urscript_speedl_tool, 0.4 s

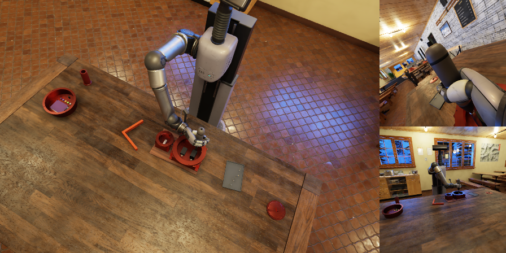R 187 1011 550, 98 17 4, 4 -2 -100, 0, tips 14 44 100, 16 48 104, 4 43 102, -10 43 101. Base. Camera 1168, 9 85 52, 100 -10 0

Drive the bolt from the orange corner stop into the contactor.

speedl(in_tool([0.001, 0.001, 0.001, 0.00, 0.00, 0.00]), a=5)
rq_move(255)
set_thumb([0.000, 0.000, 0.000])
set_index([0.000, 0.000, 0.000])
set_middle([0.000, 0.000, 0.000])
set_ring([0.000, 0.000, 0.000])
set_base([0.000, 0.000, 0.000])
